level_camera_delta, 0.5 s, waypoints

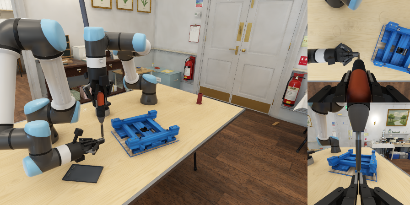R -233 515 751, 67 9 74, 74 0 -67, 2. L -221 317 766, 2 100 -1, 68 0 73, 36. Camera 624, 1 38 92, 100 -4 0

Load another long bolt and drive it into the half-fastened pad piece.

R500500500500500500498 L502504501500500500465
